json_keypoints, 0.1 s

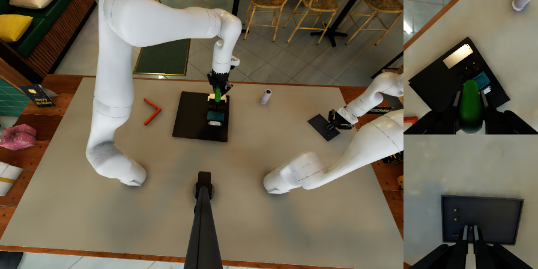R 378 -677 38, 0 0 -100, 80 59 0, 8. L 457 -50 184, 2 -2 -100, -62 -79 0, 32. Camera -98 3 805, 45 2 -89, 5 -100 0
{"right": {"points": [377.9, -677.1, 157.8, 366.4, -685.2, 37.8, 388.9, -668.6, 37.8]}, "left": {"points": [454.6, -47.2, 303.7, 440.8, -69.9, 183.9, 472.7, -29.3, 183.7]}}

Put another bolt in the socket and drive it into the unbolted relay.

{"right": {"points": [383.0, -681.9, 167.8, 371.2, -690.3, 47.8, 394.6, -673.0, 47.8]}, "left": {"points": [454.7, -47.2, 302.8, 443.7, -66.0, 183.0, 469.6, -33.2, 182.7]}}
